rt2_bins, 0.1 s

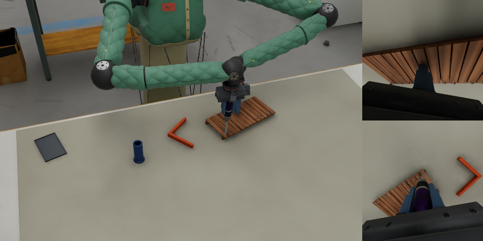R 750 44 162, 0 -1 -100, -6 -100 1, 30. L 630 150 37, 42 -6 -90, 15 99 0, 0. Base. Camera 1988 -551 1357, -70 22 -68, 29 96 1

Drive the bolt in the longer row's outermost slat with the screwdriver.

0 128 128 128 128 128 128 210 128 128 128 128 128 128 255 128 128 128
